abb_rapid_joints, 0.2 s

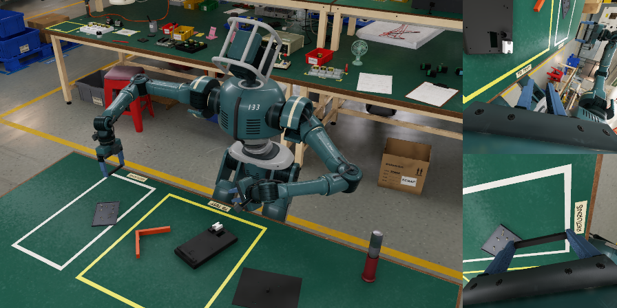R joints 98 91 -108 101 -84 76 96, 374 -476 107, 6 15 -99, -100 -5 -7, 98. L joints 61 56 -65 105 -52 73 16, 384 116 185, -30 -78 -55, -21 -50 84, 24. Torso joints 352. Base. Camera 1549 766 1202, -74 -42 -53, -49 87 -1
T_ROB_R: MoveAbsJ [98.1,90.6,-107.8,100.6,-83.9,75.8,95.5], vmax, fine, tool0;
T_ROB_R: g_MoveTo 97.8;
T_ROB_L: MoveAbsJ [60.9,55.8,-65.1,104.6,-52.0,72.6,16.0], vmax, fine, tool0;
T_ROB_L: g_MoveTo 24.3;
Set_torso [351.6];
Set_base [0.0,0.0,0.0];

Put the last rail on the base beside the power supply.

T_ROB_R: MoveAbsJ [97.3,89.1,-106.2,107.7,-83.6,74.3,88.2], vmax, fine, tool0;
T_ROB_R: g_MoveTo 88.0;
T_ROB_L: MoveAbsJ [58.6,53.9,-65.5,103.6,-51.2,70.0,15.5], vmax, fine, tool0;
Set_base [0.0,0.2,0.0];
